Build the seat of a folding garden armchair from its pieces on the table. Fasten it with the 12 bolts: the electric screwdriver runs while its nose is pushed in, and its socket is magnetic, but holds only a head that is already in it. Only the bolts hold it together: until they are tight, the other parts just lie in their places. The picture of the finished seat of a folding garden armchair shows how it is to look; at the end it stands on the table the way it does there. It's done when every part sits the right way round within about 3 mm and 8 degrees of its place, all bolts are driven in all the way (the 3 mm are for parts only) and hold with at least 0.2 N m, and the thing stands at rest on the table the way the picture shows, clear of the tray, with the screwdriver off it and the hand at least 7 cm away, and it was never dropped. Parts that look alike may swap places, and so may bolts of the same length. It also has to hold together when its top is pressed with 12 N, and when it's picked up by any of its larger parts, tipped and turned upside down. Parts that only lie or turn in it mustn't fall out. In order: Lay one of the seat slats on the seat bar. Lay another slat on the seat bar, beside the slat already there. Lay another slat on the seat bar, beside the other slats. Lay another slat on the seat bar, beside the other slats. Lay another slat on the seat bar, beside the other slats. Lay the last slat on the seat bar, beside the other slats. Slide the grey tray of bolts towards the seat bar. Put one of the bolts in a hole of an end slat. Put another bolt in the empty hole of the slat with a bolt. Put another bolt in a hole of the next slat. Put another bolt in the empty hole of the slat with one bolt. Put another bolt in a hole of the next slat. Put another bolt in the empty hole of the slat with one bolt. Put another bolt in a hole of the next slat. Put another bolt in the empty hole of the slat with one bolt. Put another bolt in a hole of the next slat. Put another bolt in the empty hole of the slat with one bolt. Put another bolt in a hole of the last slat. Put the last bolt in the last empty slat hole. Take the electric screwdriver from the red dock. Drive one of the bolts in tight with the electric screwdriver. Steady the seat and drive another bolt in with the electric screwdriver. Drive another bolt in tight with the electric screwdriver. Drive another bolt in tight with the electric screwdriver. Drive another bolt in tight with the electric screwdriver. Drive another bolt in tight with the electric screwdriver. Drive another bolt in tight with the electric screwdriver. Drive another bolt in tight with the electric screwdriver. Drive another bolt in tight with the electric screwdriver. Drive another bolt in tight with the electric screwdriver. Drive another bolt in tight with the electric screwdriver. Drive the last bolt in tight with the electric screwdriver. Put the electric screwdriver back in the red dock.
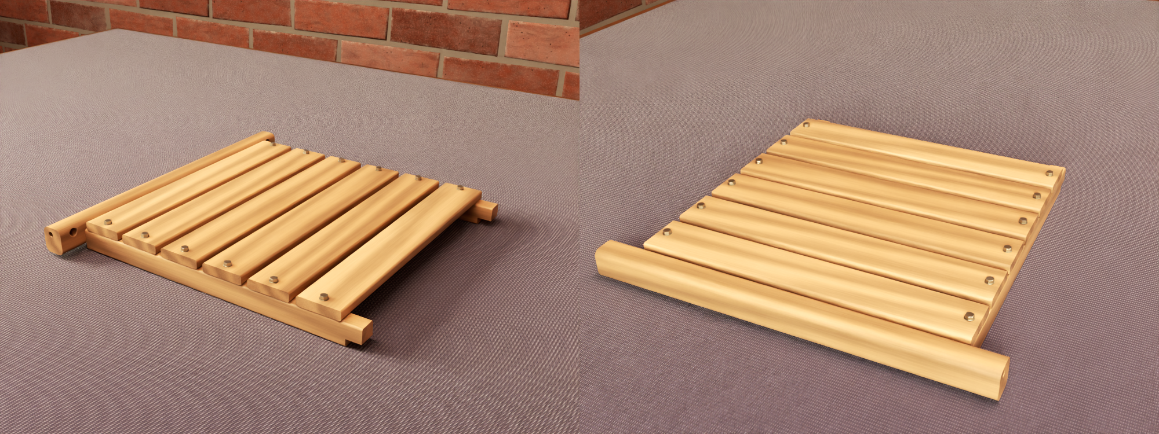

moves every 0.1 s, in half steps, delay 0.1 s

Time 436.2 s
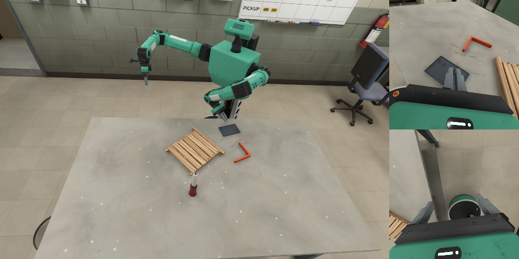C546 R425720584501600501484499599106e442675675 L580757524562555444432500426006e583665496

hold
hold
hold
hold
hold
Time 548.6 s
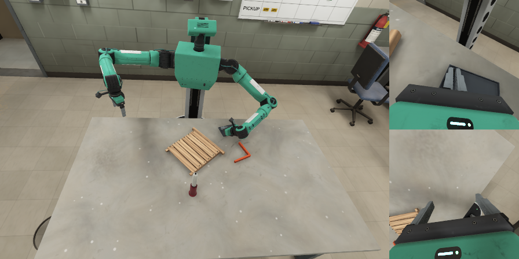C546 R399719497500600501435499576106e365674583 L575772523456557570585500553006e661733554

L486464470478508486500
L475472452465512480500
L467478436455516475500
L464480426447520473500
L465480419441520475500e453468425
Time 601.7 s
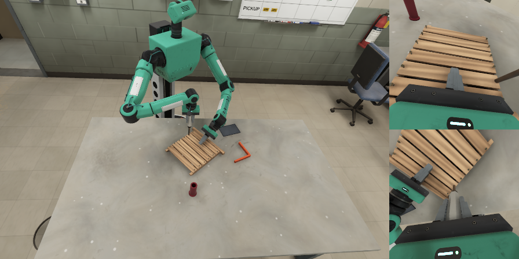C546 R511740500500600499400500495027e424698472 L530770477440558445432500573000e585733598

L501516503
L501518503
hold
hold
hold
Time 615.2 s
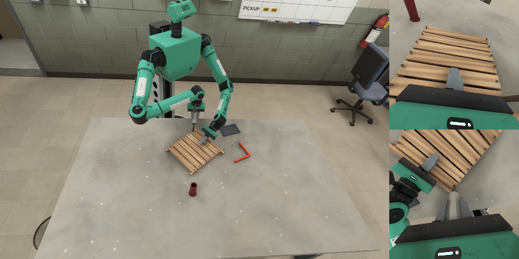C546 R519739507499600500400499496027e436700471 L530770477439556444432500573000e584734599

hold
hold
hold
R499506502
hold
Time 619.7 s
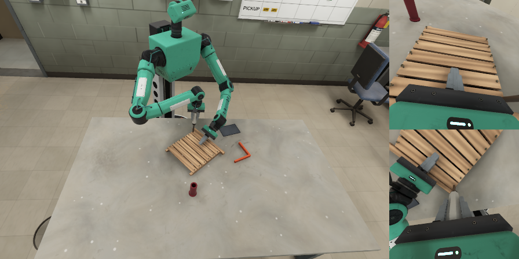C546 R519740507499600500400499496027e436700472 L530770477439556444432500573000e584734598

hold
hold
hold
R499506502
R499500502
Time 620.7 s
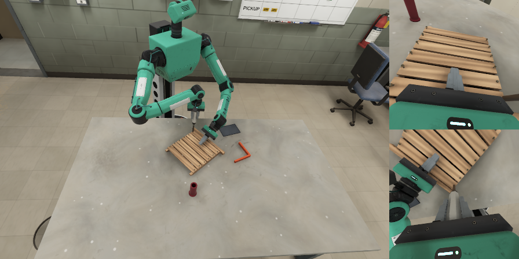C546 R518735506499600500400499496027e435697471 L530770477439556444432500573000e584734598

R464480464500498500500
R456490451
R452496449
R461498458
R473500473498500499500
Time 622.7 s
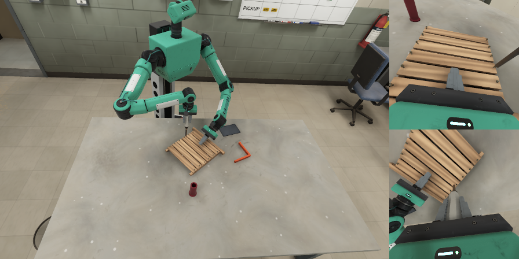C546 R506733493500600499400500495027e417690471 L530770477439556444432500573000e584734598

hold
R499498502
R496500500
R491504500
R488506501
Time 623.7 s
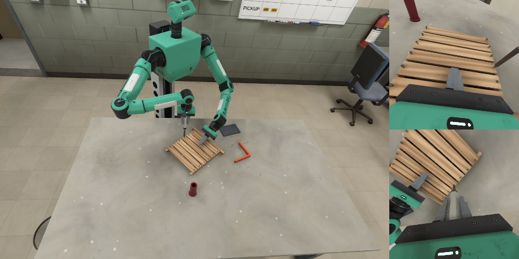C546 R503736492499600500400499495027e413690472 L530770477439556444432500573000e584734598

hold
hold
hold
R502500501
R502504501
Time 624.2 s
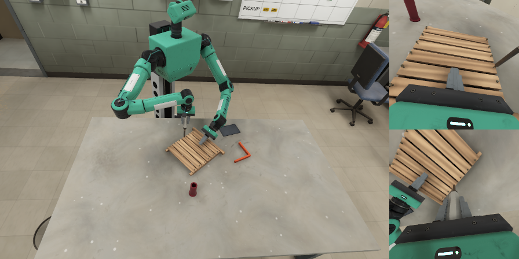C546 R503736492499600500400499495027e414690472 L530770477439556444432500573000e584734598

R501504503
R499504502
R499504502
R500504500
R502504501
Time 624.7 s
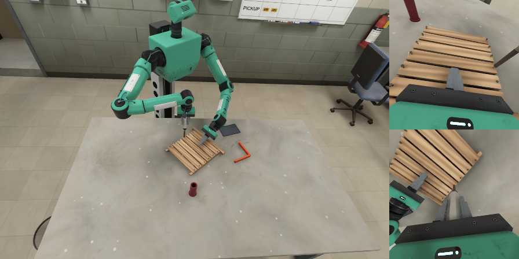C546 R503737492499600500400499495027e413691472 L530770477439556444432500573000e584734598

R502504501
R502504501
hold
R502504501
hold
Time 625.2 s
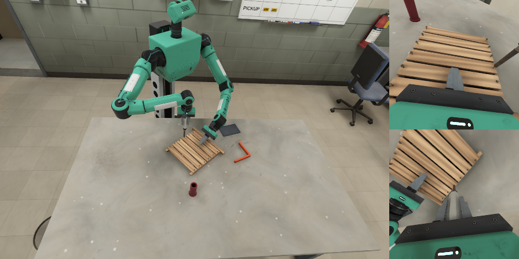C546 R503737492499600500400499495027e414691472 L530770477439556444432500573000e584734598

hold
R502504501
hold
hold
hold
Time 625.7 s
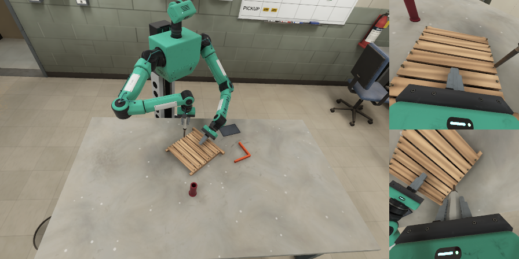C546 R503737492499600500400499495027e414691472 L530770477439556444432500573000e584734598

R500504500
hold
hold
hold
R500504500
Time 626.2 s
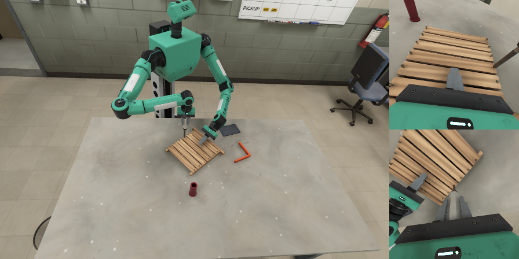C546 R503738492499600500400499495027e413691472 L530770477439556444432500573000e584734598

hold
hold
R502504501
hold
hold
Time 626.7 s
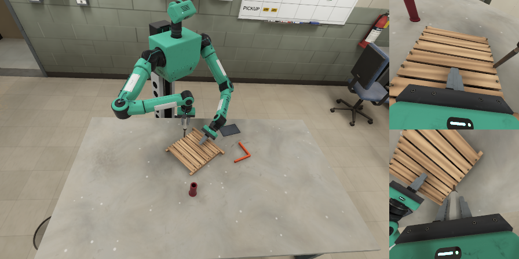C546 R503738492499600500400499495027e414691472 L530770477439556444432500573000e584734598

R500504500
hold
hold
hold
hold
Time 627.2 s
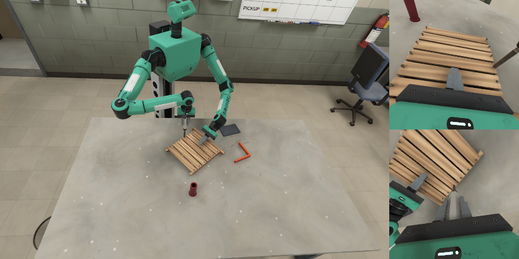C546 R503738492499600500400499495027e413691472 L530770477439556444432500573000e584734598

R502506501
hold
R500504500
hold
hold
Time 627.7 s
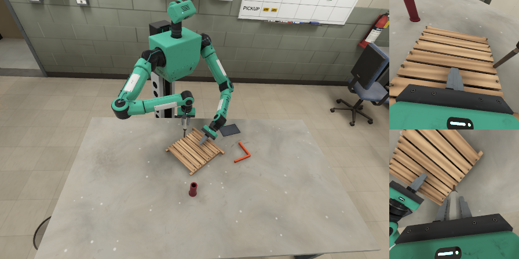C546 R503738492499600500400499495027e413691472 L530770477439556444432500573000e584734598

hold
hold
hold
hold
hold
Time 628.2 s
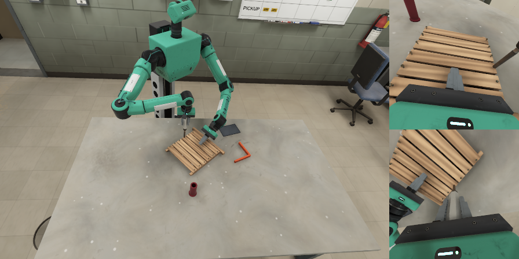C546 R503738492499600500400499495027e413691472 L530770477439556444432500573000e584734598

Re504550513
hold
hold
R502504501
hold
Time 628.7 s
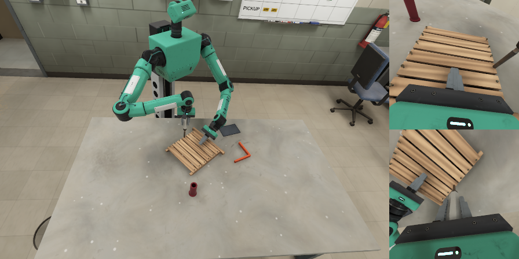C546 R503738492499600500400499495027e414697474 L530770477439556444432500573000e584734598

hold
R500504500
hold
R500506500
hold
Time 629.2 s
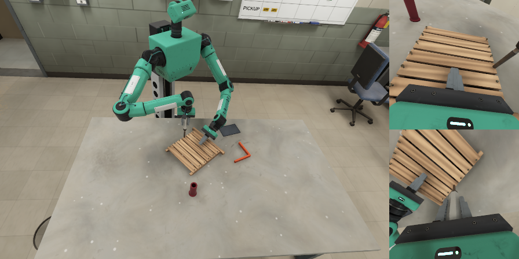C546 R503739492499600500400499495027e414698474 L530770477439556444432500573000e584734598

hold
hold
hold
hold
hold
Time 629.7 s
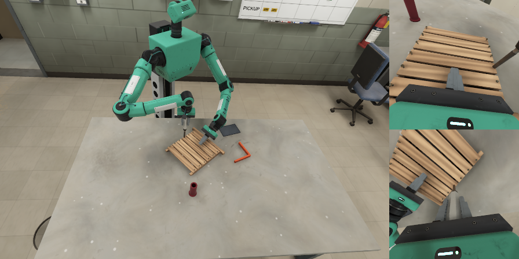C546 R503739492499600500400499495027e414698474 L530770477439556444432500573000e584734598

hold
hold
hold
R500506500
hold
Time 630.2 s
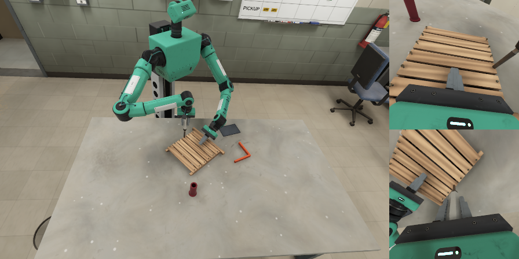C546 R503739492499600500400499495027e414698474 L530770477439556444432500573000e584734598

R502508501
hold
hold
R500506500
hold
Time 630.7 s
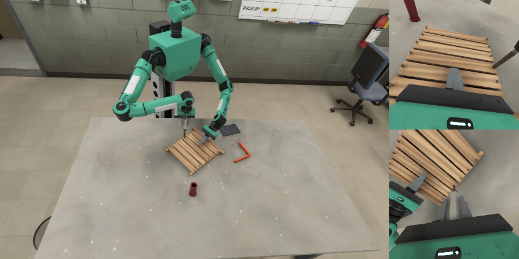C546 R503739492499600500400499495027e414698474 L530770477439556444432500573000e584734598

R500508500
hold
hold
hold
R500508500
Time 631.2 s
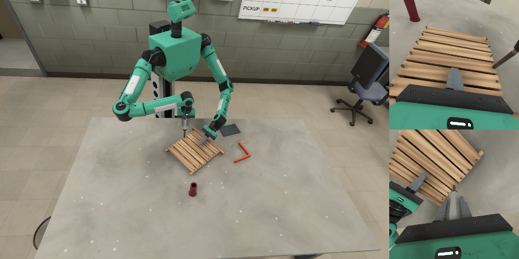C546 R503739492499600500400499495027e414698474 L530770477439556444432500573000e584734598

hold
hold
hold
R502508501
hold
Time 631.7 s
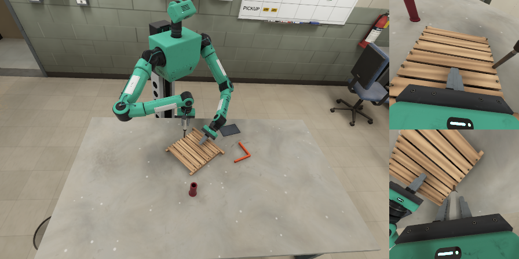C546 R503740492499600500400499495027e414698474 L530770477439556444432500573000e584734598

hold
R500508500
hold
hold
hold
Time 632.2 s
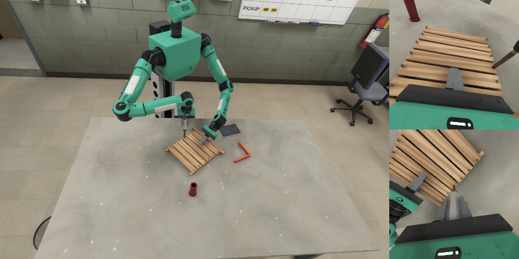C546 R503740492499600500400499495027e414698474 L530770477439556444432500573000e584734598

hold
hold
hold
hold
hold
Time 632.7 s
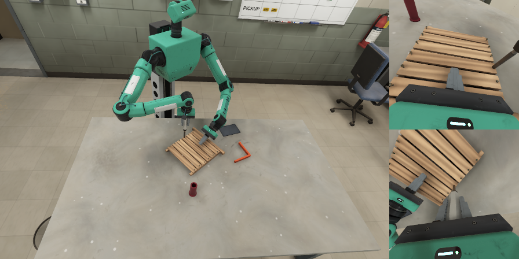C546 R503740492499600500400499495027e414698474 L530770477439556444432500573000e584734598

hold
hold
hold
hold
hold
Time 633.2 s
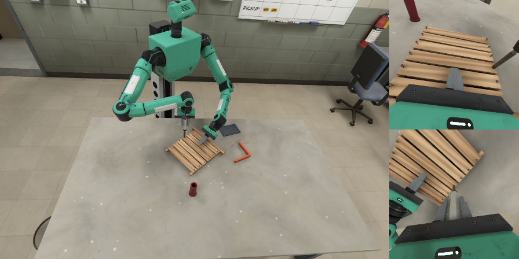C546 R503740492499600500400499495027e414698474 L530770477439556444432500573000e584734598

hold
hold
hold
R500510500
hold
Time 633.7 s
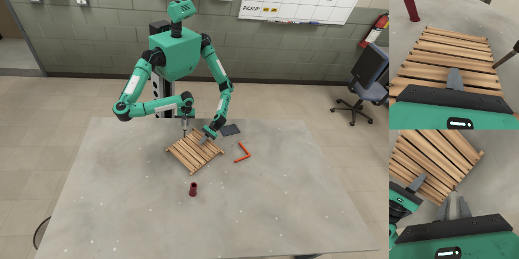C546 R503740492499600500400499495027e414698474 L530770477439556444432500573000e584734598

R500508500
hold
hold
hold
hold
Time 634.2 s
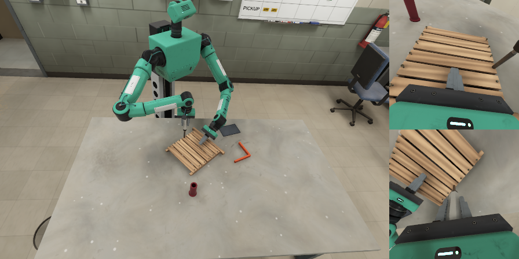C546 R503740492499600500400499495027e414698474 L530770477439556444432500573000e584734598

Re501524507
R502506501
R502502501
R500496500
R500488500
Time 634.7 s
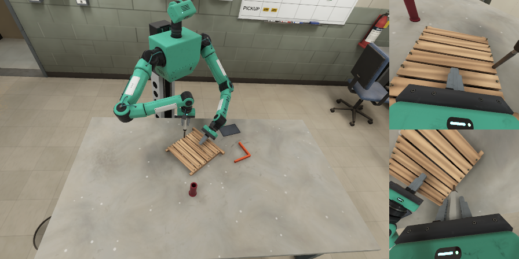C546 R503739492499600500400499495027e414700475 L530770477439556444432500573000e584734598

R498480499
R497472496
R490472488498500499500
R483478476498500499500
R479486471
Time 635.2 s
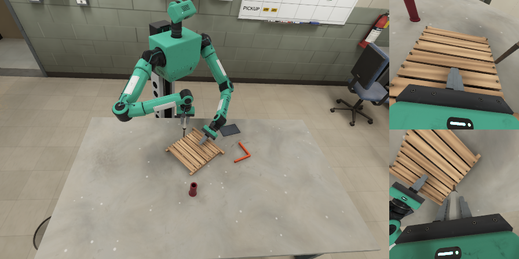C546 R500733488500600500400500495027e411697474 L530770477439556444432500573000e584734598

R481494475
R488498483
hold
hold
hold
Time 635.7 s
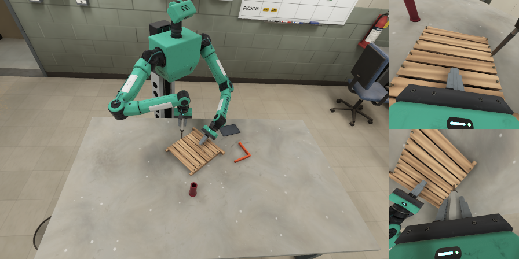C546 R498733485500600500400500495027e408695475 L530770477439556444432500573000e584734598

hold
hold
hold
hold
hold
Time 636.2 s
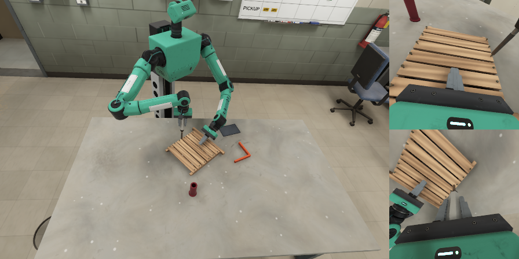C546 R498733485500600499400500495027e408695475 L530770477439556444432500573000e584734598

hold
hold
hold
hold
hold
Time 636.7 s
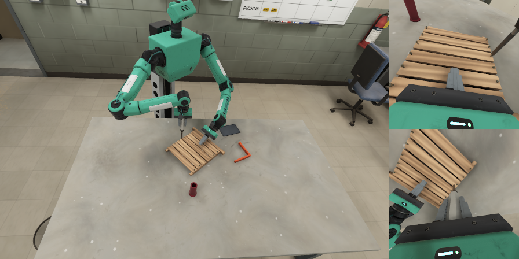C546 R498733485500600499400500495027e408696475 L530770477439556444432500573000e584734598

hold
hold
hold
R497498501
R495500502
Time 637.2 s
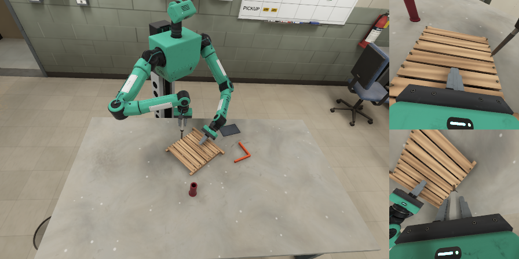C546 R498734485500600499400500495027e408695475 L530770477439556444432500573000e584734598

R489502504
R487504504
R487506503
R492504503
R496502503
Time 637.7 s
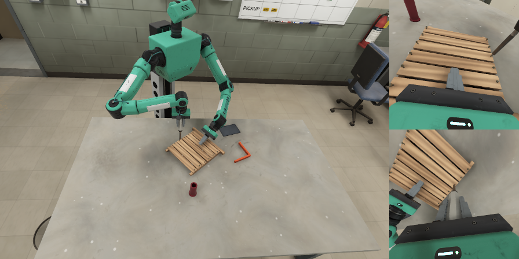C546 R495735485500600499400500495027e404695476 L530770477439556444432500573000e584734598

hold
hold
hold
hold
hold
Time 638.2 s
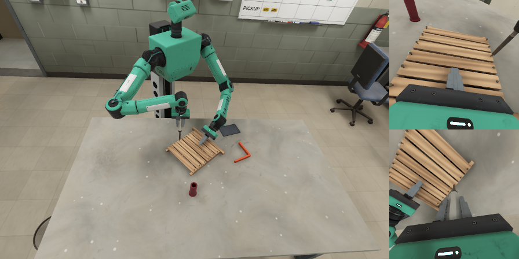C546 R495736485500600499400500495027e404695476 L530770477439556444432500573000e584734598

R502500501
R502502501
R502504501
R500504500
R500504500
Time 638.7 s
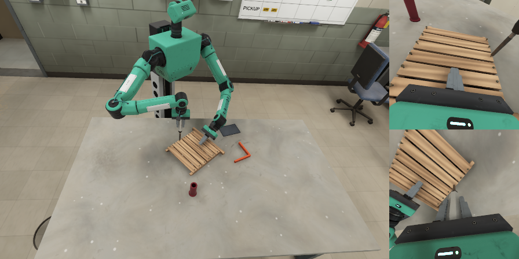C546 R495737485500600500400500495027e404695476 L530770477439556444432500573000e584734598

R499502502
R501504503
hold
R500504500
hold
